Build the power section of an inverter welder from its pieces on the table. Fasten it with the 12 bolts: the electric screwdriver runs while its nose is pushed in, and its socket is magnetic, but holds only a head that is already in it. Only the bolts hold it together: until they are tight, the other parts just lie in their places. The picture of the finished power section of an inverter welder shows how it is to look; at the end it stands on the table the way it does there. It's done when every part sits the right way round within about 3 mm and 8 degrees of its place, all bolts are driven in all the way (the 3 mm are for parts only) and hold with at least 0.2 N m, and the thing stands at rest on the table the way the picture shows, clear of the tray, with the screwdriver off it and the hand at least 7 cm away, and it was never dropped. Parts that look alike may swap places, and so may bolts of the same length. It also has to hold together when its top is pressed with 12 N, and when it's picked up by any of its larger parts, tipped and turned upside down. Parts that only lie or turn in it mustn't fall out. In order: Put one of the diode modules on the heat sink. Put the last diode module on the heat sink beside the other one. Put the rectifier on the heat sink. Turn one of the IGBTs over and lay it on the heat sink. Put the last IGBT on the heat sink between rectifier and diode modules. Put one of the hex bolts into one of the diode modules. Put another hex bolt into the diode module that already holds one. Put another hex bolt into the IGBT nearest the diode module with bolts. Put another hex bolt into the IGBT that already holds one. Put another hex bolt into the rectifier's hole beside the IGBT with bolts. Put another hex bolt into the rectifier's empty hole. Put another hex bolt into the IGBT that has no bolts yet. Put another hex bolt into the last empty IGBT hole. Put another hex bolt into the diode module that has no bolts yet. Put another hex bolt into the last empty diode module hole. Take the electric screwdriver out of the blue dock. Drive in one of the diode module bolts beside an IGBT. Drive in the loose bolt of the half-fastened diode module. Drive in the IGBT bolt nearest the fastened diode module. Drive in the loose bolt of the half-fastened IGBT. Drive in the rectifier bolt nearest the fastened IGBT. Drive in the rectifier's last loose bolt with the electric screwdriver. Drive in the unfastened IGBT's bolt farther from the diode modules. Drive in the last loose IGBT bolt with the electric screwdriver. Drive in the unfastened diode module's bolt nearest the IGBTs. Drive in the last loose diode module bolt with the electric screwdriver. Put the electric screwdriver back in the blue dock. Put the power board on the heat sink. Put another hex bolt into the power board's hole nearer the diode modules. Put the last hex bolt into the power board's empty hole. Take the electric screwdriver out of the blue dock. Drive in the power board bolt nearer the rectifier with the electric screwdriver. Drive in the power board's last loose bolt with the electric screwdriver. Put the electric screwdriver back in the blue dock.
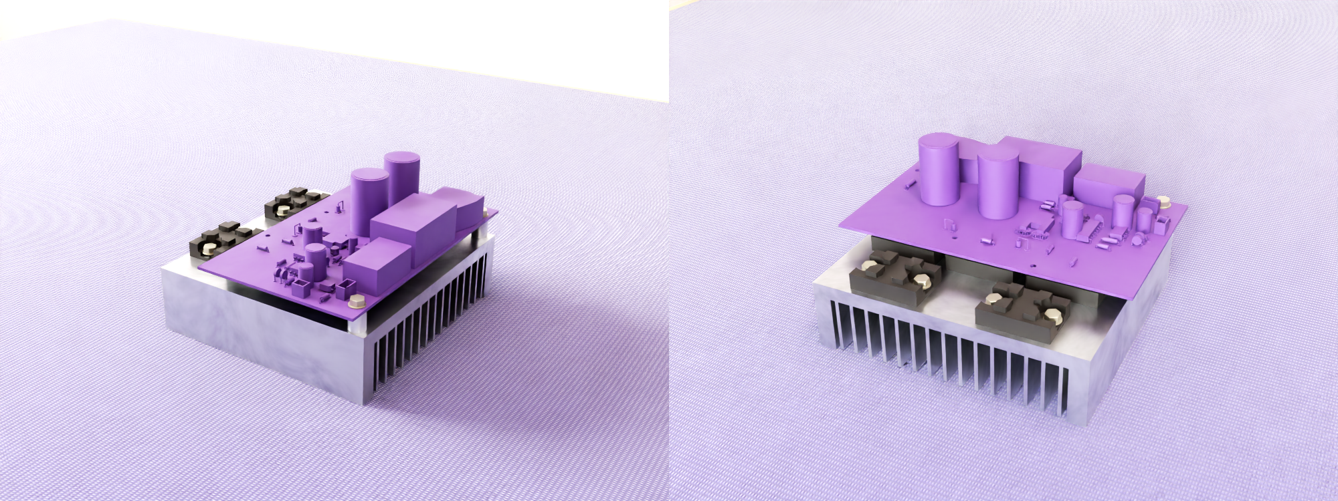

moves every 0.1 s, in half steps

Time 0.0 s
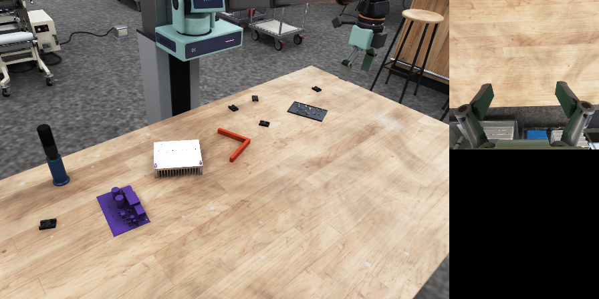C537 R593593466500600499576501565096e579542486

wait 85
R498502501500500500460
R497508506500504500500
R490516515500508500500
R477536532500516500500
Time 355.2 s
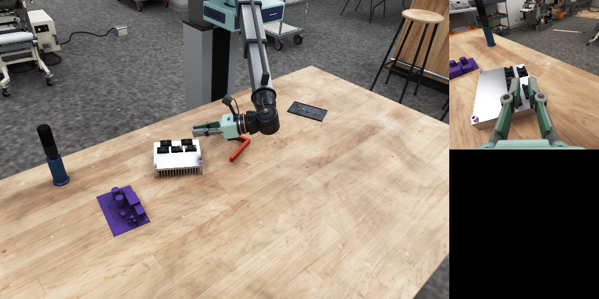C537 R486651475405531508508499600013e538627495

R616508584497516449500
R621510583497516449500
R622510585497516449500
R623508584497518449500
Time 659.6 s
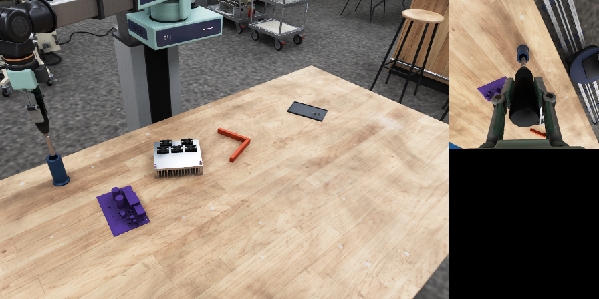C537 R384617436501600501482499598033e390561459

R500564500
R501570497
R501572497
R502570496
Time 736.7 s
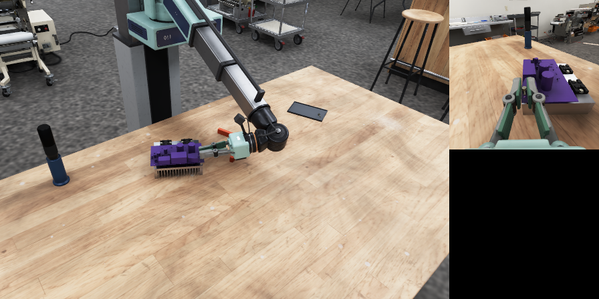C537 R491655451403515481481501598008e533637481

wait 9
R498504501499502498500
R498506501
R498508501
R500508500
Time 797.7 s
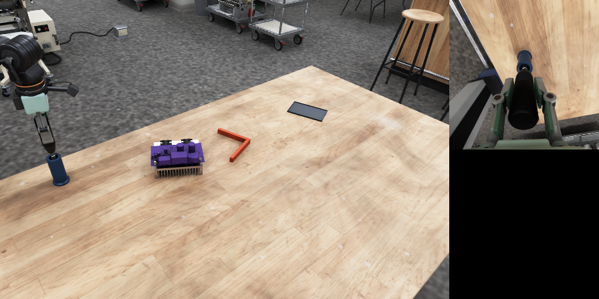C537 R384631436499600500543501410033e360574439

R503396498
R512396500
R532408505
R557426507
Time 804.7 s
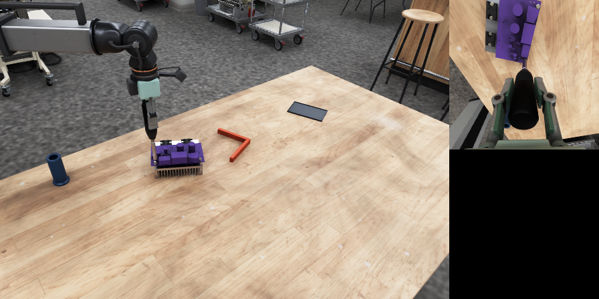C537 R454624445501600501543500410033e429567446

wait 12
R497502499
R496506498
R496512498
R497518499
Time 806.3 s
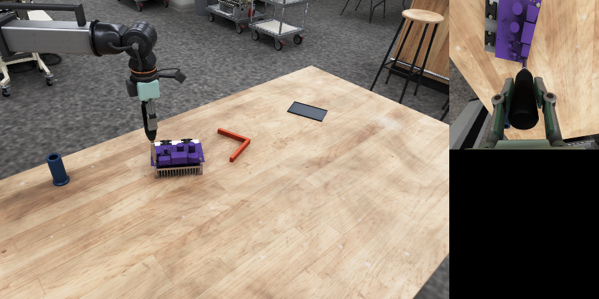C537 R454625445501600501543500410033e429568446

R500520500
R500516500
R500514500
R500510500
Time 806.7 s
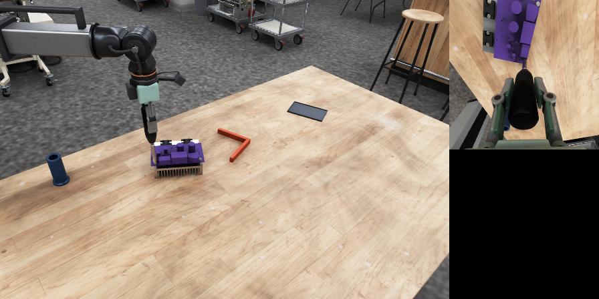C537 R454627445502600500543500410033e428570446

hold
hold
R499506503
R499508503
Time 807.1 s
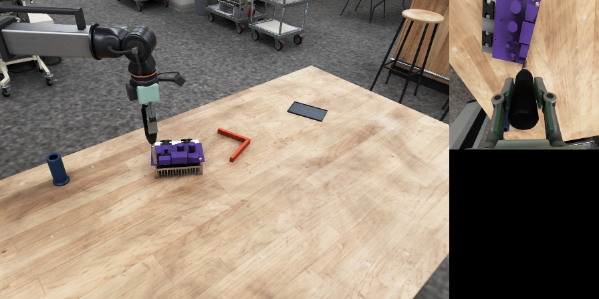C537 R454627445502600500543499410033e428571446

hold
hold
R498508501
R498510501
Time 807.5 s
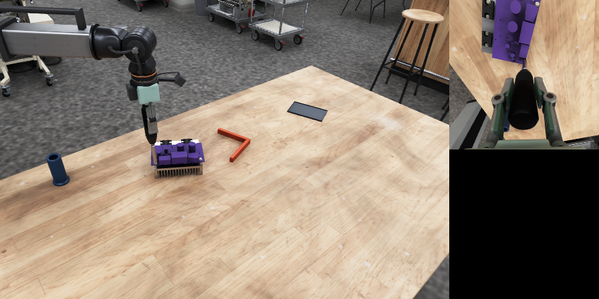C537 R454627445502600500543499410033e428571446

hold
hold
hold
hold
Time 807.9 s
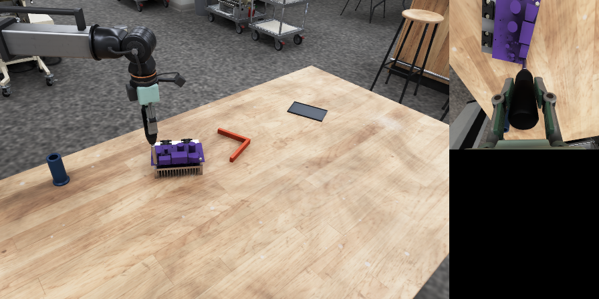C537 R454627445502600500543499410033e428571446

hold
hold
R499510503
hold
hold
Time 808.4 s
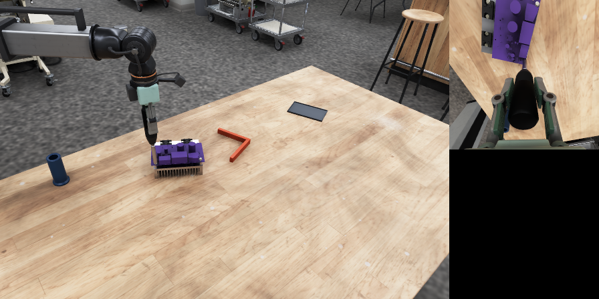C537 R454627445502600500543499410033e428571446

hold
hold
hold
hold
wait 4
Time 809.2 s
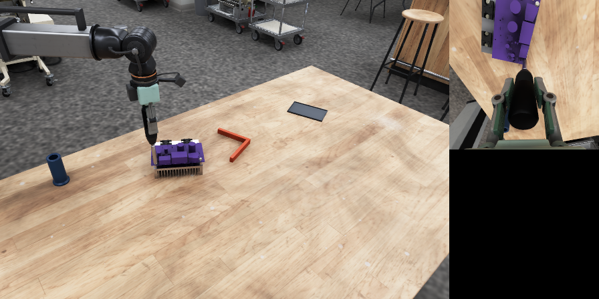C537 R454627445502600500543499410033e428571446

hold
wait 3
R497510502
hold
hold
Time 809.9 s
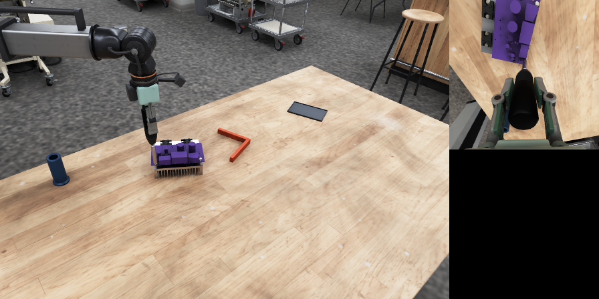C537 R454627445503600500543499410033e428571446

hold
R499510503
hold
hold
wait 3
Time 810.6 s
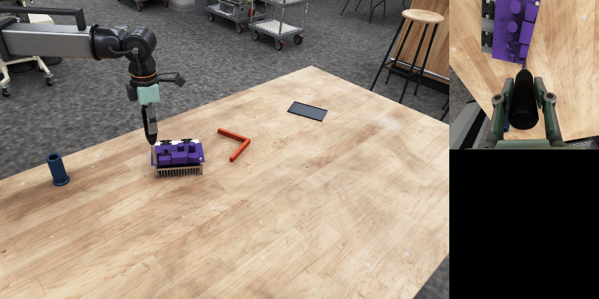C537 R454627445502600500543499410033e428571446

hold
hold
hold
hold
hold
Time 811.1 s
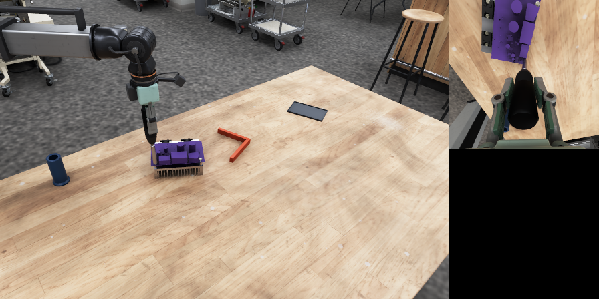C537 R454627445502600500543499410033e428571446

hold
hold
hold
hold
hold
hold
hold
R499510503
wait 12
R499512503
hold
R499510503
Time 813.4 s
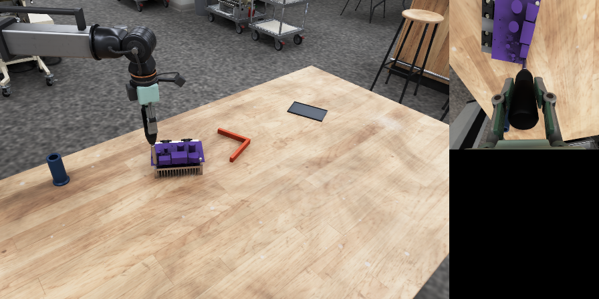C537 R454627445502600500543499410033e428571446

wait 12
R498512501
hold
R499510503
hold
hold
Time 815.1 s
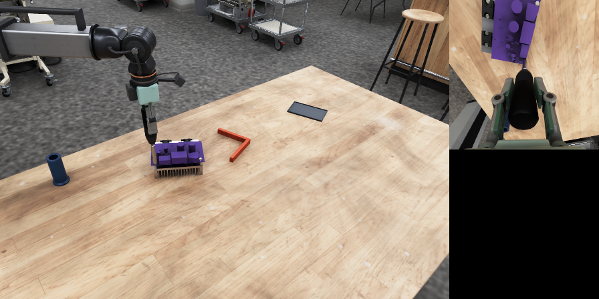C537 R453627445502600500543499410033e428571446

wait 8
R498508501
R498500501
R498484501
R497464502
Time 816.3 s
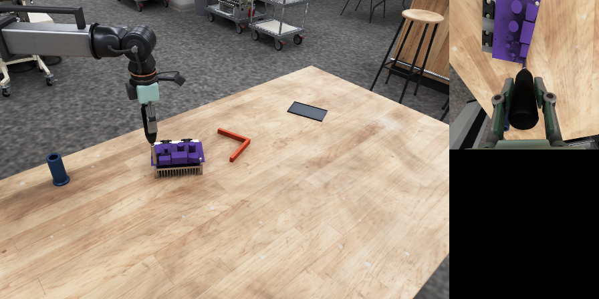C537 R453626445502600500543499410033e428570446

R495446503
R498434501
R499440498
R502460499
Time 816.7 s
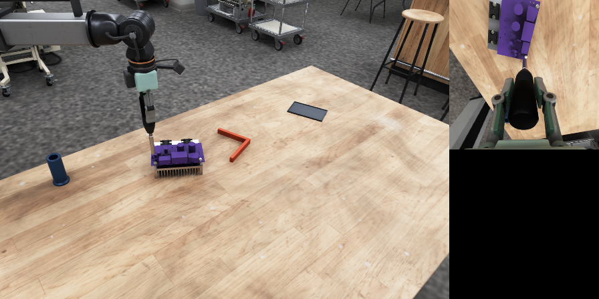C537 R453618445501600501543500410033e428563446

hold
hold
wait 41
R502500499
R504510495
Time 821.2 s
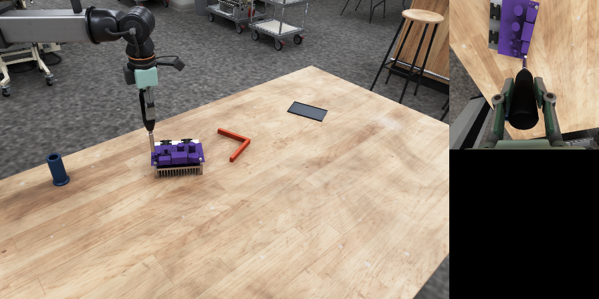C537 R453616445501600501543500410033e428561446

R507522487
R510538481
R510550476
R510550481
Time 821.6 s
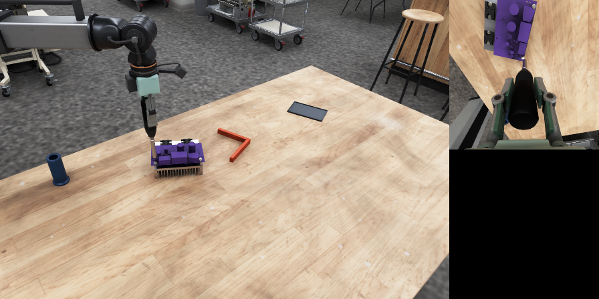C537 R454620443501600501543500410033e430565444

R507542489
R504528495
hold
hold
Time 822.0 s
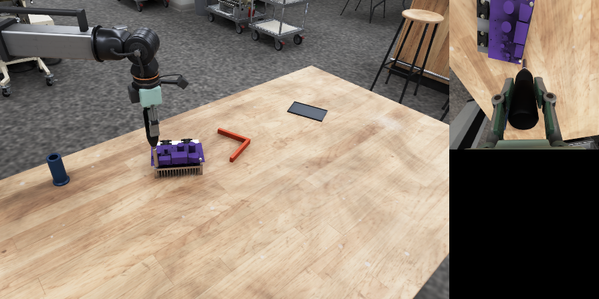C537 R456627441501600501543500410033e431570442

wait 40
R499496503
R498496504
R497494506
hold
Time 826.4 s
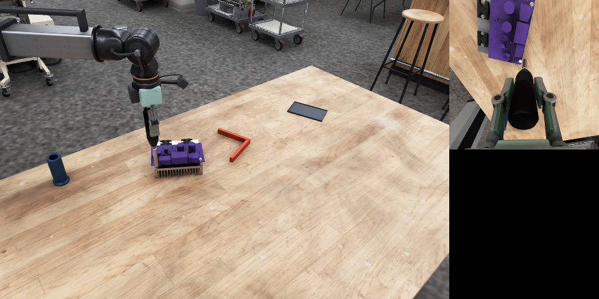C537 R455627441501600501543500410033e430570443

R497494506
hold
R498494504
R498494504
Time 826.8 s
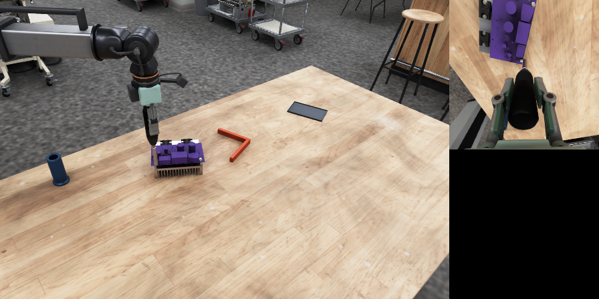C537 R455626442501600501543500410033e430570443

hold
hold
hold
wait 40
R502498496
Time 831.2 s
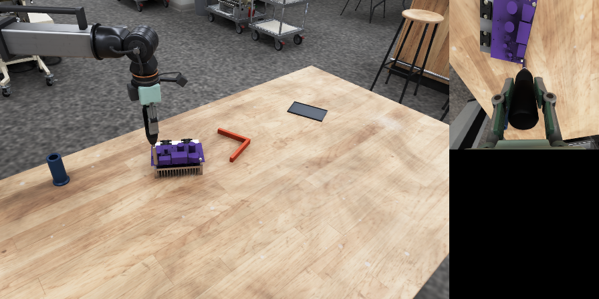C537 R455626443501600501543500410033e430569444

R503498494
R502500492
R502500495
R501498497
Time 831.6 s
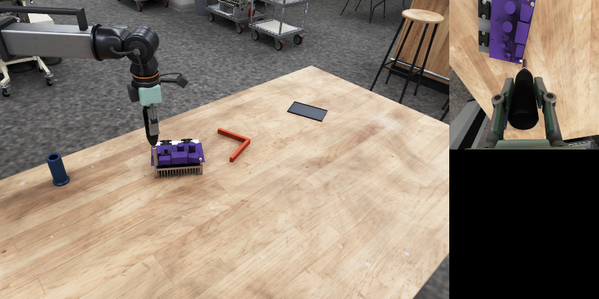C537 R455626442501600501543500410033e430570443

hold
hold
R498498504
hold
R497498506
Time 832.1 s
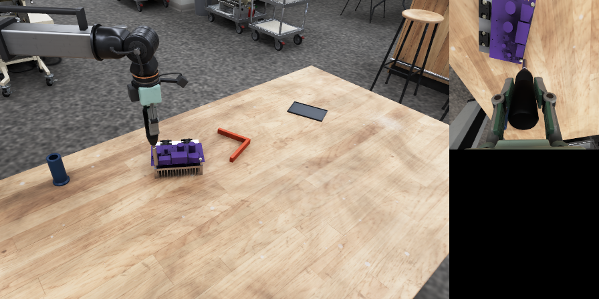C537 R455626442501600501543500410033e430570443

hold
R498496504
hold
hold
hold
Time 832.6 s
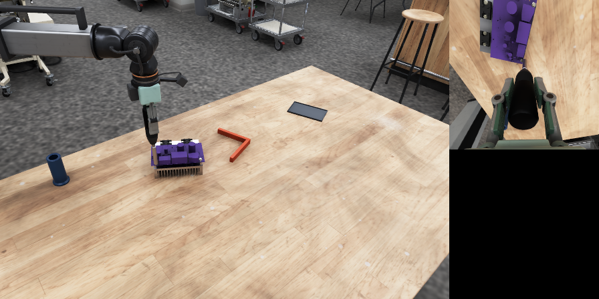C537 R455626443501600501543500410033e430569444

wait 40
R501498497
R503498494
R503502494
R503506494
R501508497
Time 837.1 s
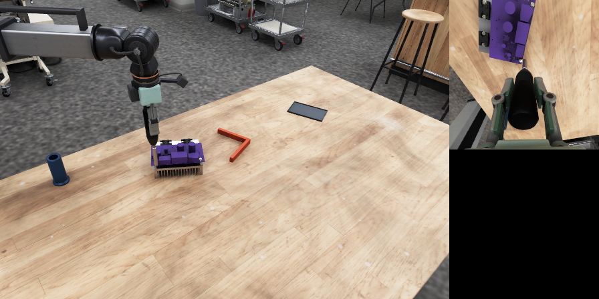C537 R455626442501600501543500410033e430570443

hold
R498500501
R499496503
R498496504
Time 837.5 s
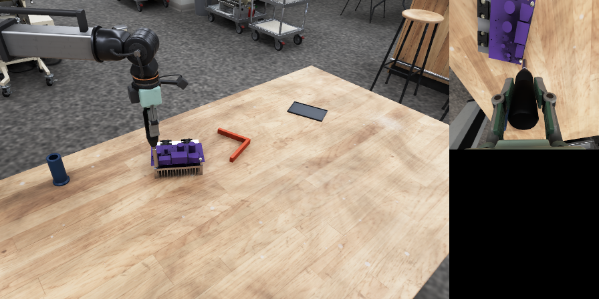C537 R455627442501600501543500410033e430571443

R498498505
hold
R498498505
R498498504
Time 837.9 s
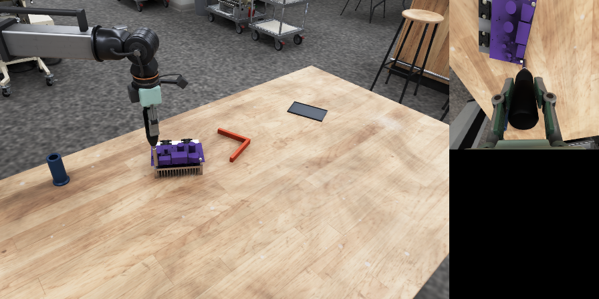C537 R455627442501600501543500410033e430571444

hold
hold
hold
hold
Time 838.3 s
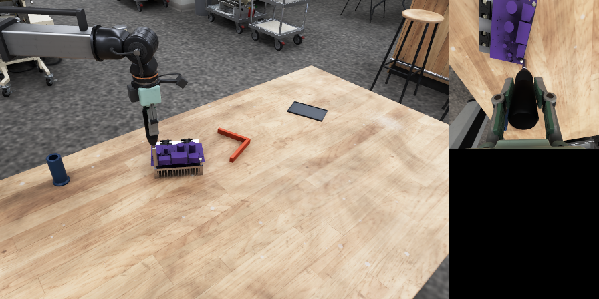C537 R455627443501600501543500410033e430570444

hold
hold
hold
hold
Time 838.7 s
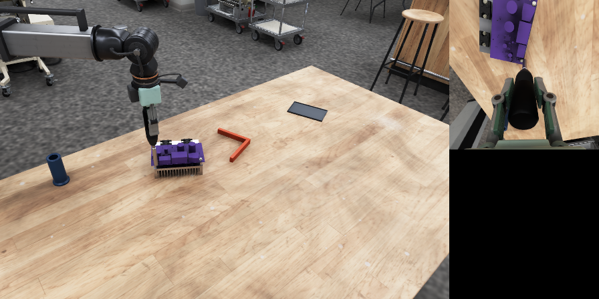C537 R455627443501600501543500410033e430570444

hold
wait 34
R498498501
hold
hold
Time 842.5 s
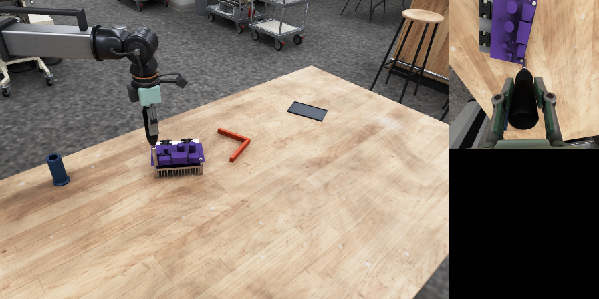C537 R455627443501600501543500410033e430570444

R500496500
R502494496
R504488495
R502482496
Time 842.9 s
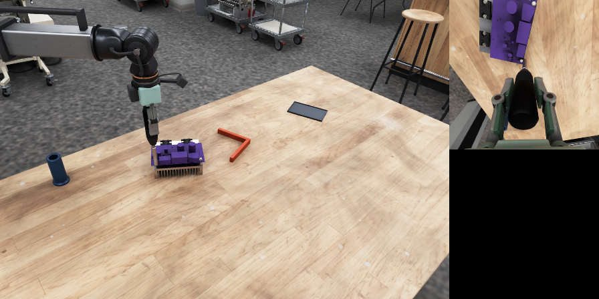C537 R455626442501600501543500410033e430570444

R502478499
R500476500
R500482500
hold
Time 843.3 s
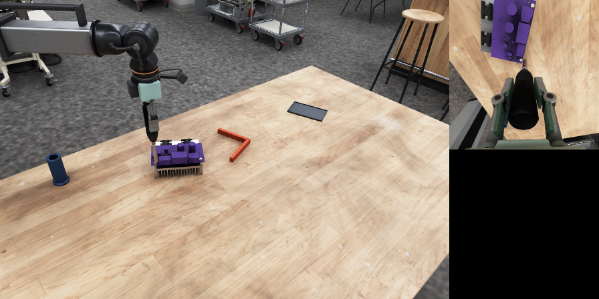C537 R455623442501600501543500410033e430567443

hold
hold
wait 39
R498496504
R493498513
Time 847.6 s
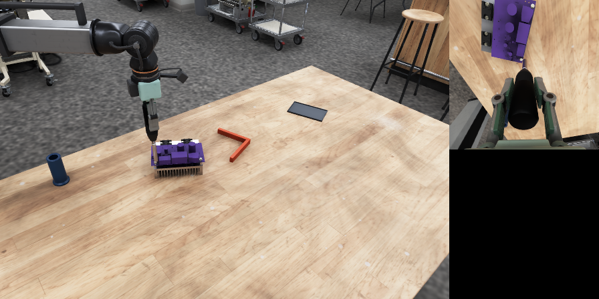C537 R455623442501600501543500410033e430567443

R491498521
R492504518
R495510512498500501500
R498518504
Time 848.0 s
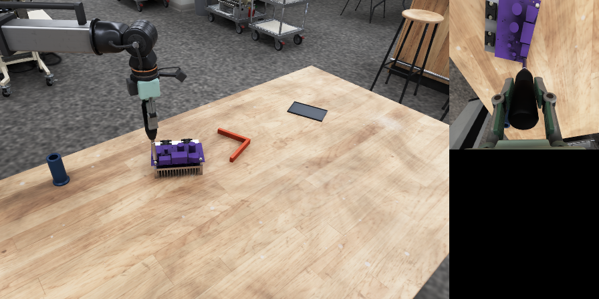C537 R454623445501600501543500410033e429567446

R498522501
R500520500
R500514500
R500510500
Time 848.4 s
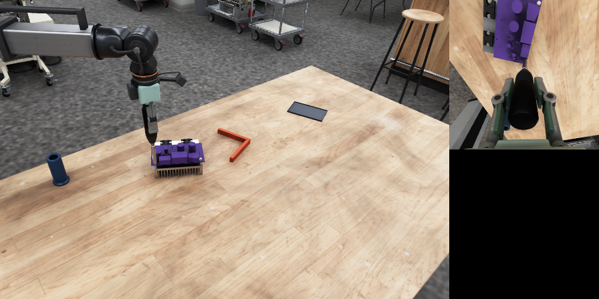C537 R454627445501600501543500410033e429570446

hold
R500506500
R500508500
hold
hold
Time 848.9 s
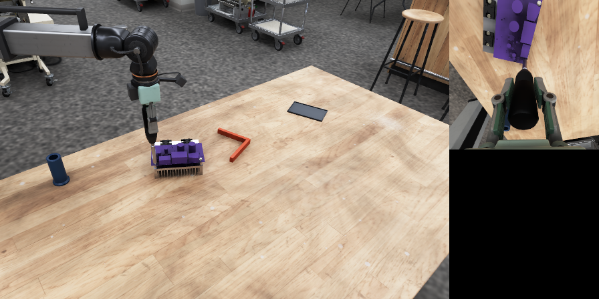C537 R454627445501600500543500410033e429571446

R502508499
hold
R502508499
R502508499
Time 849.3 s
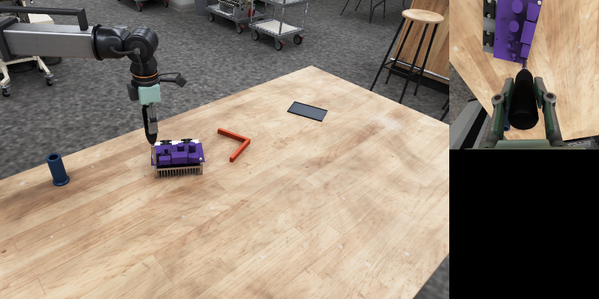C537 R454627445500600500543500410033e429571446

hold
R502508499
R500510500
hold
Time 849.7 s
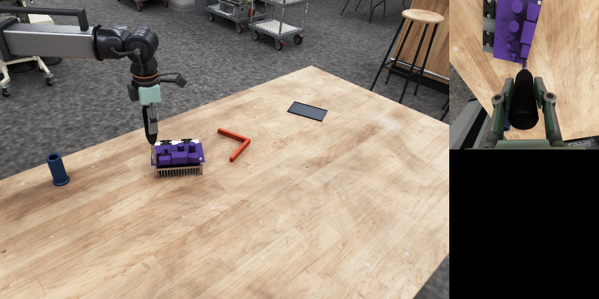C537 R454628445500600501543500410033e429571446

hold
hold
R501508502
R500510500
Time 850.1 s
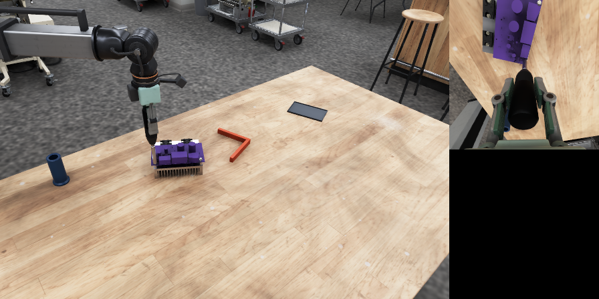C537 R454628445501600500543500410033e429572446

hold
R500510500
hold
hold
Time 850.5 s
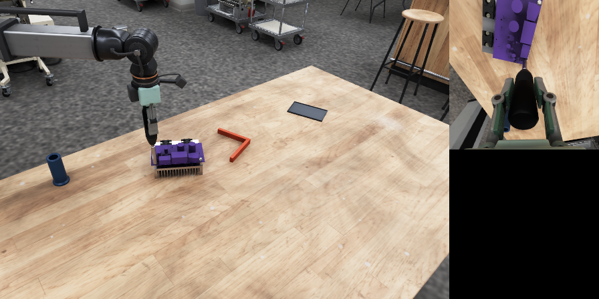C537 R454628445501600500543500410033e429572447

hold
R500510500
hold
hold
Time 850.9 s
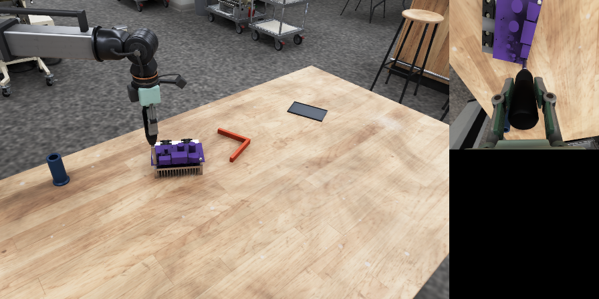C537 R454629445501600500543500410033e429572447

R500510500
hold
hold
hold
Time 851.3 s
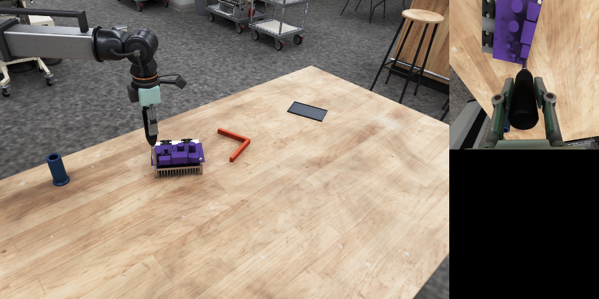C537 R454629445501600500543500410033e429572447

R500510500
hold
hold
R500510500
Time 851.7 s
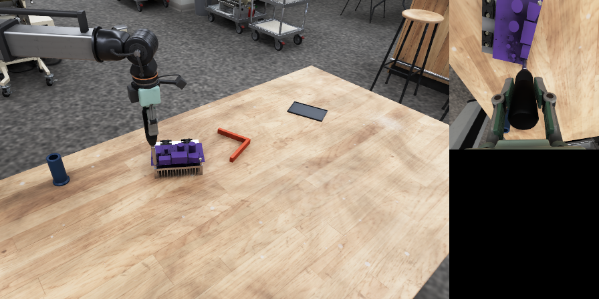C537 R454629445501600500543500410033e429572447

hold
hold
R500510500
hold
R500512500
hold
hold
hold
R500510500
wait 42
